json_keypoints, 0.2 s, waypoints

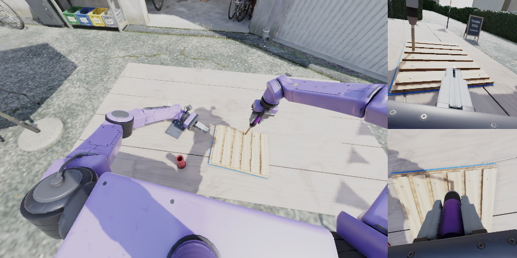R 544 -206 926, 0 0 -100, 7 -100 0, 31. L 484 31 836, -34 -93 -12, -94 34 0, 2. Base. Camera 114 16 1468, 49 11 -86, 22 -97 0
{"right": {"points": [544.0, -205.7, 1046.0, 542.0, -180.3, 926.0, 545.7, -230.9, 926.0]}, "left": {"points": [524.4, 143.4, 850.3, 473.4, 35.1, 836.4, 493.9, 27.6, 836.4]}, "base": [0.0, 0.0, 0.000]}

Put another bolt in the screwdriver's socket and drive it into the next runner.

{"right": {"points": [544.3, -206.4, 1041.7, 542.7, -186.0, 921.7, 545.6, -226.6, 921.7]}, "left": {"points": [525.2, 143.2, 849.8, 475.0, 34.6, 835.9, 493.8, 27.7, 835.9]}}
